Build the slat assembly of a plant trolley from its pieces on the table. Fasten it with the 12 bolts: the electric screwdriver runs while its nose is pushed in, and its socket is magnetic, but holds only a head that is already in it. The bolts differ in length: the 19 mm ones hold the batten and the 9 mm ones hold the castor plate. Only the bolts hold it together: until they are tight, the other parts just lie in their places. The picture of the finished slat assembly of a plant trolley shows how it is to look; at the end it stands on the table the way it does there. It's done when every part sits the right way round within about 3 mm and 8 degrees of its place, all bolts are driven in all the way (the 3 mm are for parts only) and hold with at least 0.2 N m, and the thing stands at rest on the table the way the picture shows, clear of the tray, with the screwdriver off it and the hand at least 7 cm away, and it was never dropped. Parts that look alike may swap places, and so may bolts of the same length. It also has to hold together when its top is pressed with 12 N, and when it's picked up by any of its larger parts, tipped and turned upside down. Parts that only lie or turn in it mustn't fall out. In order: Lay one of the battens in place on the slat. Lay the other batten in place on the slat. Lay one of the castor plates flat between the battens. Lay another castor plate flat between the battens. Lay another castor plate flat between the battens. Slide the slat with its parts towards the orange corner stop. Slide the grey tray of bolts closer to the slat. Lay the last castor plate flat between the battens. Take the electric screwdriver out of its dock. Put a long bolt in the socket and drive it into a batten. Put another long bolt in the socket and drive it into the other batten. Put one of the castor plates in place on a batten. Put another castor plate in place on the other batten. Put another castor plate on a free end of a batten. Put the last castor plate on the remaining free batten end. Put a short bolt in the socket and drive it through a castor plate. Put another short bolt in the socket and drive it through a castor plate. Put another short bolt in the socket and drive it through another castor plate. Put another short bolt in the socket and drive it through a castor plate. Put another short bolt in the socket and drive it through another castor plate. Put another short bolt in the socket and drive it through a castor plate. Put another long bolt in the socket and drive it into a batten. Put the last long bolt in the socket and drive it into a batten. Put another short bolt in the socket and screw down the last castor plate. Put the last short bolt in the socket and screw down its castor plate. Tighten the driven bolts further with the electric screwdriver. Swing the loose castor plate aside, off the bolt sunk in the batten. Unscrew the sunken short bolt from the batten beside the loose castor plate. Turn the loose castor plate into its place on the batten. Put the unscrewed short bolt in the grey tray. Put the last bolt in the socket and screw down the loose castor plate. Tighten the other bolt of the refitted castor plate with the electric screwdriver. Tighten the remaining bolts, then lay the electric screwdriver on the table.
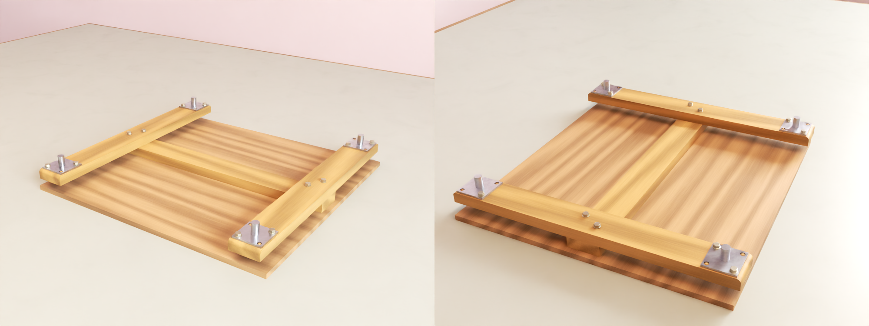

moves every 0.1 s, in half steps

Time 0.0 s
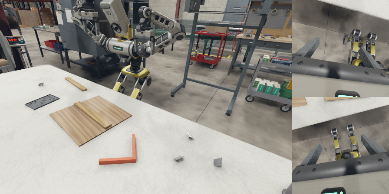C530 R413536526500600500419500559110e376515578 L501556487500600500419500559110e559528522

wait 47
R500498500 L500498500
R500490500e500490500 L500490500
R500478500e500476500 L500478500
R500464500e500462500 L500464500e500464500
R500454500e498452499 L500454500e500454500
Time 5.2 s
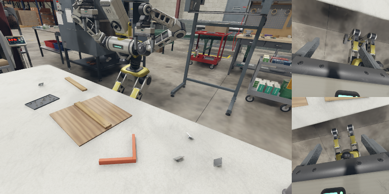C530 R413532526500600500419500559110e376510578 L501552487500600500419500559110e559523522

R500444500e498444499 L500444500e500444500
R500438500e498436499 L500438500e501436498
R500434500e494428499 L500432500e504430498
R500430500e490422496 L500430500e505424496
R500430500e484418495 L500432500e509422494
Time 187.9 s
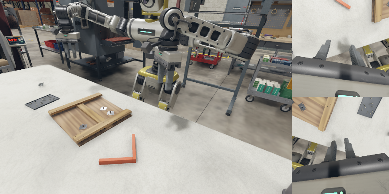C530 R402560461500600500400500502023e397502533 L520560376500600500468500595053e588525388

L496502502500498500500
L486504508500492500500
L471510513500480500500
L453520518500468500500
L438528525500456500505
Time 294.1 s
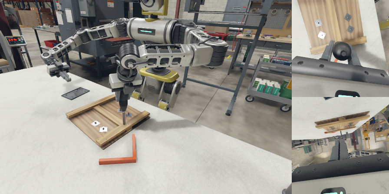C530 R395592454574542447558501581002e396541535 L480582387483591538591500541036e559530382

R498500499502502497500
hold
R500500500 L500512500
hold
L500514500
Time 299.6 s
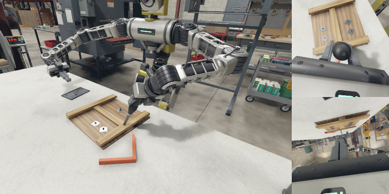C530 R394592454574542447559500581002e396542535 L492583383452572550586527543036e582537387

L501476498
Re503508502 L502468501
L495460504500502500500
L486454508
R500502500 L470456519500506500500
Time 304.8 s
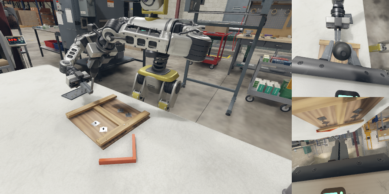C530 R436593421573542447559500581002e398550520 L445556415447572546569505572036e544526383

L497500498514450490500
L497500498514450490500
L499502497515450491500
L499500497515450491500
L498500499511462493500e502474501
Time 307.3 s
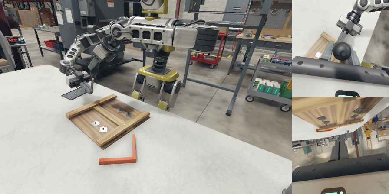C530 R436593421573542446559500581002e398549520 L444556415437572529531489595036e549519382

L500500500502494501500
L500500500503488499500
L501500498502498501500
L501500498498512503500
L502500501491528506500
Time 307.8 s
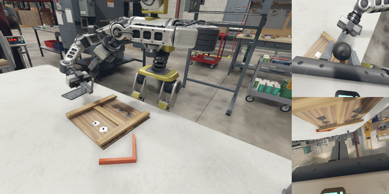C530 R436593421573542447559500581001e398549520 L444556414437572529530489595036e549519382

L501498506488542509500
L500498504485550509500
L498500503485550512500
L501500503485550512500e479516503
L502500504485550512500
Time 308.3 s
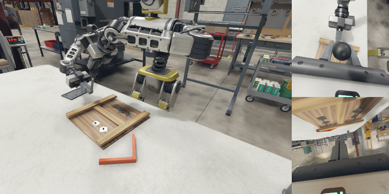C530 R436593421573542446559500581001e398549520 L445556415446571545567504574036e545525383

L502500504485550512500
L503500502485550512500
L503500502484550511500
L503500502484550511500
L502500501486550510500e463494510
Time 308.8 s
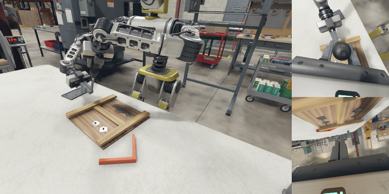C530 R436593421573542446559500581001e398549520 L445557416461574556590518539036e537527385

L502500501486546510500
L501500503
L499502502499500502500
L500502500503490499500
hold
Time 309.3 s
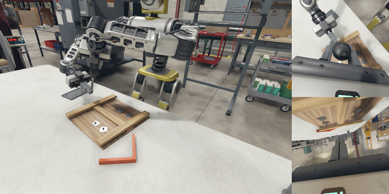C530 R436593421573542446559500581001e398549520 L446557416470575558595524517036e533527386

hold
hold
hold
hold
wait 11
R500500500500500500514
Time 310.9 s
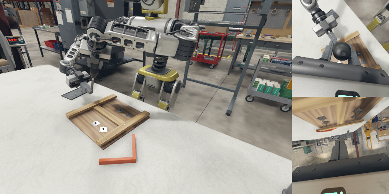C530 R436593421573542447559500581003e398549520 L446557416470575558595524518036e534527386

R500500500500500500512
hold
hold
R498500503 L500496500
R491496506 L500494500
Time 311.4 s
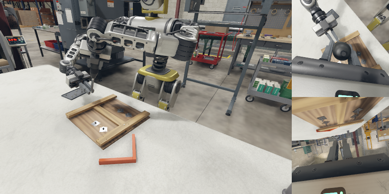C530 R436593422573542447559500581013e398549520 L446557416470576558595524518036e534527386

R484492511497498505500
R474490519493492515500
R469486528489486526504 L499498502
R462484535482478541500 L494502506498500496500
R461484540477468552500 L486508515494500491500
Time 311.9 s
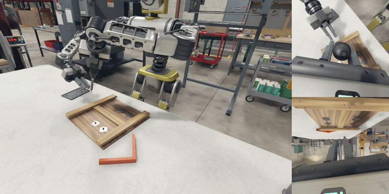C530 R428590428569553451545522586017e397545525 L445557417471577557596523518036e533526386

R462486542475460560500 L475516525490500486500
R462488542477456561505 L464524536487500483500
R460488541479452560500 L454530544486500477500
R460486541482448559500 L452534548484500476500
R460488541486444557500 L459534543485500479500e426484551
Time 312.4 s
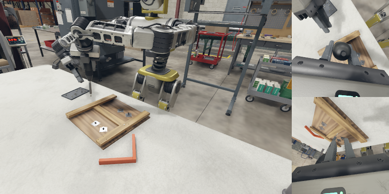C530 R417586440550579464485549586022e395536531 L434565427487588547599506515036e515523395

R460490541488442554500e496474507 L473534533486500484500
R460492541492438551500 L483534520492500490500e465502530
R461496544497436547505e497490505 L489534510497500493500
R460492541498434546500 L493524503e490504508
R461498544503432544497 L502524501
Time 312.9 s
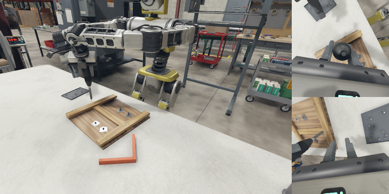C530 R407585451526595482423531555027e394531533 L431574431494590542599500515036e506525402

R459492543505432541500 L501508498
R462494542508434536500e499482502 L502506501
R464496539512438531500
R469496530510450525500 L500500500
R480498521508466517500
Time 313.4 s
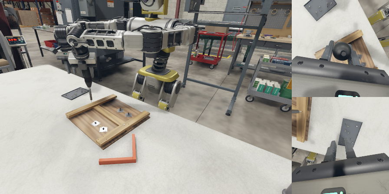C530 R398583460504600497401504510024e394528534 L431576431494590542599500515036e506525402

R490498513506482509500
R497498505502492504500
R500500500
R500500500500500500500
hold
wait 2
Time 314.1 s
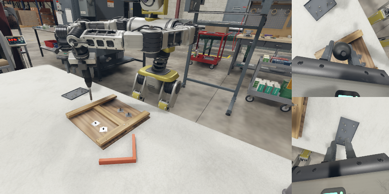C530 R397583462500600500400500501024e394528534 L431576431494590542599500515036e506525402

hold
hold
hold
hold
hold
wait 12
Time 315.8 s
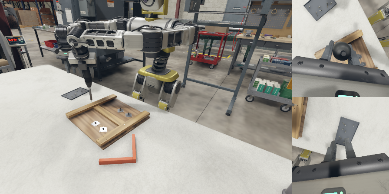C530 R397583462500600500400500501024e394528534 L431576431494590542599500515036e506525402

hold
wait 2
L500500500
L500502500
L499506502
L499506502
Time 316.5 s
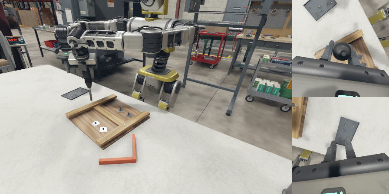C530 R397583462500600500400500501024e394528534 L431577432494590542599500515036e506525402

hold
L499500502
L499502502
L499502497
L501502494
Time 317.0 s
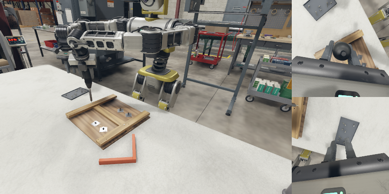C530 R397583462500600500400500501024e394528534 L430577432494590542599500515036e506526402

L504502498
L503502502
L496502502
L496502500
L502502497
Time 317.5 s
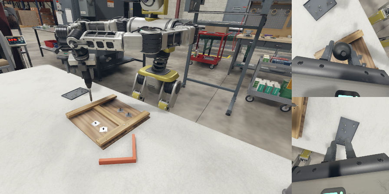C530 R397583462500600500400500501024e394528534 L430577432494590542599500515036e506526402

hold
L501502498
L499502502
hold
hold
hold
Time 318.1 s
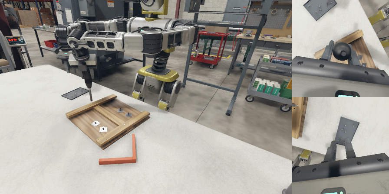C530 R397583462500600500400500501024e394528534 L431577432493590542599500515036e506526402

hold
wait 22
L500500500
L499496502
L499498502
L499500502
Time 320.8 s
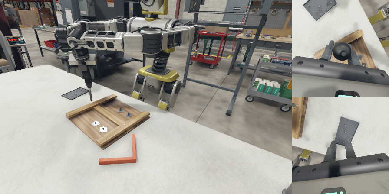C530 R397583462500600500400500501024e394528534 L431577432494590542599500515036e506526402

L498502499
L498502496
L501502498
L503502502
L501502503
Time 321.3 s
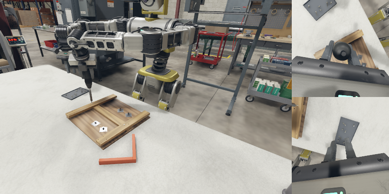C530 R397583462500600500400500501024e394528534 L431577432493590542599500515036e506526402

L496502502
L497498501
L504496498
L503496499
L499498506
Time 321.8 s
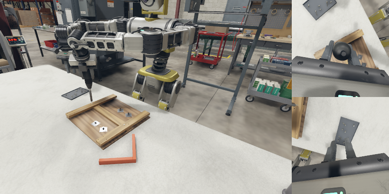C530 R397583462500600500400500501024e394528534 L431578431493590542599500515036e506526402

L496500507
L497500501
L499500497
hold
hold
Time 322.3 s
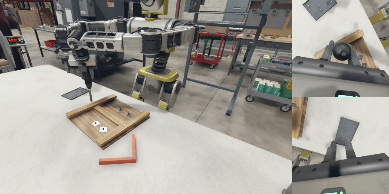C530 R397583462500600500400500501024e394528534 L430578432494591542599500515036e506527402

hold
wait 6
L500500500
L501502498
L501506498
L500506500
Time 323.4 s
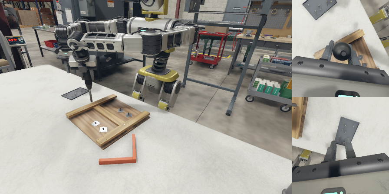C530 R397583462500600500400500501024e394528534 L431579432494591542599500515036e506527402

L500506500
L499506502
L499506502
L499504502
L500508500
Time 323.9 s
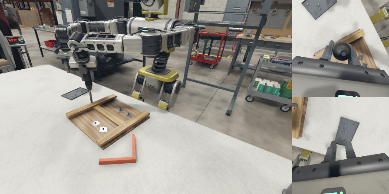C530 R397583462500600500400500501024e394528534 L430580432494591542599500515036e506528403

L500512500
L500512500
L502514501
hold
L500512500
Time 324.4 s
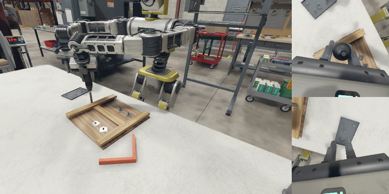C530 R397583462500600500400500501024e394528534 L431581432494591542599500515036e506529402

hold
hold
hold
L499512502
hold
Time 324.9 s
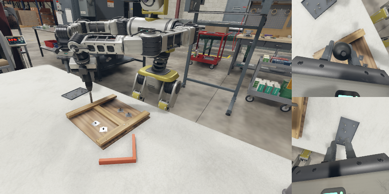C530 R397583462500600500400500501024e394528534 L431581432494591542599500515036e506529403

L502512501
L502512501
hold
L499512502
hold
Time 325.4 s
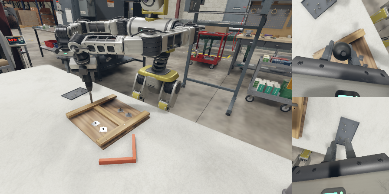C530 R397583462500600500400500501024e394528534 L431581432494591542599500515036e506529402

L499512502
L500512500
hold
L500512500
hold
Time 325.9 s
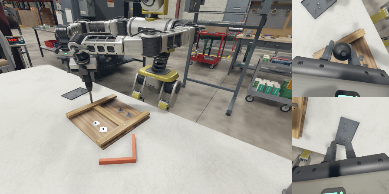C530 R397583462500600500400500501024e394528534 L431582431494591542599500515036e506529403

hold
hold
L499512502
hold
hold
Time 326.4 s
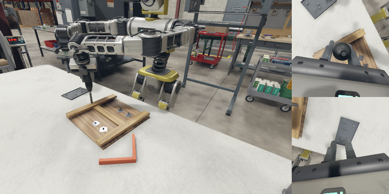C530 R397583462500600500400500501024e394528534 L431582432494591542599500515036e506529403

L500512500
hold
hold
L499512502
hold
